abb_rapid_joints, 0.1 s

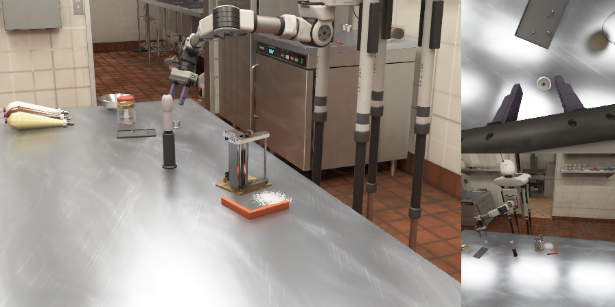R joints -10 101 109 107 107 80 57, 694 -275 110, 38 15 -91, 40 -92 1, 53. Torso joints 665. Base. Camera 1357 2042 648, -34 -89 -30, -93 36 -1
MoveAbsJ [-9.9,100.9,109.3,106.6,106.6,80.4,56.6], vmax, fine, tool0;
g_MoveTo 53.2;
Set_torso [665.5];
Set_base [0.0,0.0,0.0];

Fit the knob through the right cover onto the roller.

MoveAbsJ [-7.4,97.1,112.9,104.0,111.0,78.2,57.3], vmax, fine, tool0;
g_MoveTo 58.2;
Set_torso [668.6];
Set_base [0.2,-0.2,0.0];
